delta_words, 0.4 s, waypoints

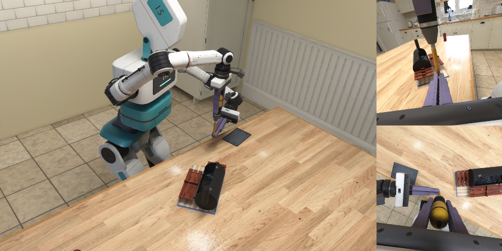R 184 819 1388, -1 100 0, -47 -1 -88, 36. L 187 975 1401, -45 34 -83, -88 0 48, 2. Base. Camera 1094, 3 55 83, 100 -6 0

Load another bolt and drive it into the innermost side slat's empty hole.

R down 1 away 1 tipaway 0 close 10 L left 2 down 1 near 2 tipnear 11 tipleft 7 open 3 B500500500
